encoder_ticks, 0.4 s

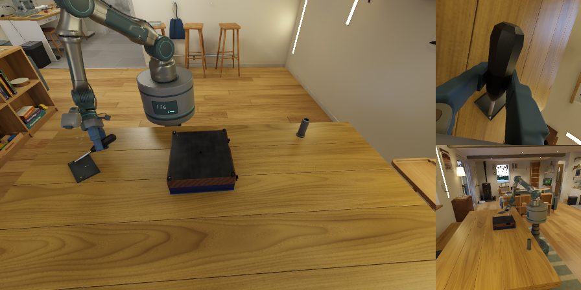R joints 46 50 118 98 40 -53, 505 -259 826, 63 27 -73, 76 -4 65, 31. Torso joints 208. Base. Camera 1224 226 1467, -74 7 -67, 7 100 2
2568,2614,3392,3167,2506,1441,31,208,0,0,2048

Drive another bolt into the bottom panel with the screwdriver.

2575,2619,3372,3137,2507,1472,0,208,0,0,2048
